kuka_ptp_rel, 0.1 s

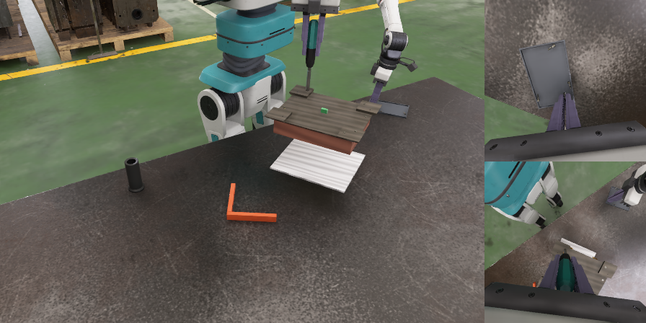R joints 112 37 -94 117 -69 90 -40, 362 -115 322, -1 2 -100, 87 49 0, 27. L joints 68 47 -96 93 -99 72 65, 416 246 17, -14 -4 -99, 30 -95 -1, 4. Torso joints 409. Base. Camera 1045 -1125 802, -56 58 -59, 72 69 0

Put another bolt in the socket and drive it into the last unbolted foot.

R: PTP_REL {A1 -0.03, A2 0.04, A3 -0.02, A4 -0.02, A5 -0.02, A6 -0.01, A7 -0.07}
R: GRIP(0.0)
L: PTP_REL {A1 -0.19, A2 0.49, A3 -0.53, A4 2.17, A5 -3.26, A6 -0.81, A7 2.70}
L: GRIP(0.0)
